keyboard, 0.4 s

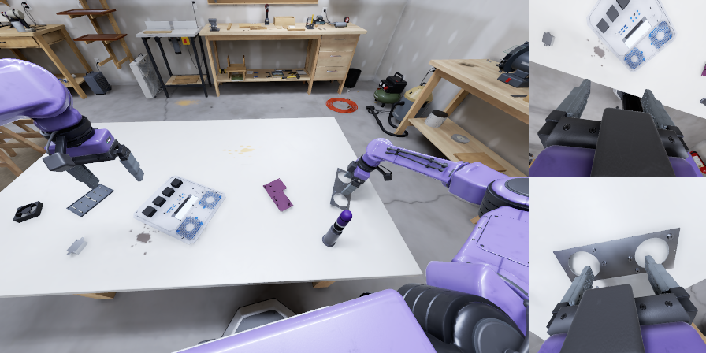R 365 610 490, -18 98 8, 39 0 92, 94. L -369 333 285, 0 100 0, 97 0 22, 94. Base. Camera 655, 0 75 66, 100 0 0

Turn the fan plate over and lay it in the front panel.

R> a4 f20
